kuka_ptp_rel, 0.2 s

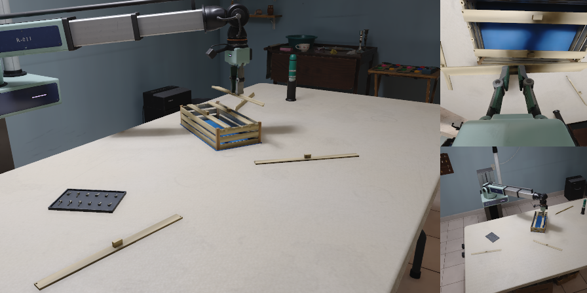R joints -37 95 177 177 0 -95 -27, 699 492 158, 0 0 -100, -90 44 0, 17. Torso joints 580. Base. Camera 1404 -630 449, -53 77 -35, 82 57 -1

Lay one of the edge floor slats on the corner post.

PTP_REL {A1 -1.64, A2 -1.03, A3 -0.6, A4 -0.6, A5 0.00, A6 1.04, A7 3.16}
GRIP(8.9)
